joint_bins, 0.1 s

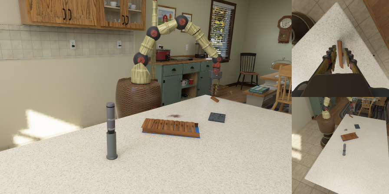R joints -50 25 32 80 -1 43 -93, 432 475 62, 1 -1 -100, 59 80 0, 28. Torso joints 154. Base. Camera 1307 -1064 474, -72 64 -27, 66 75 2

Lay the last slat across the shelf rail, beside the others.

128 129 128 128 128 128 127 54 128 128 128 128
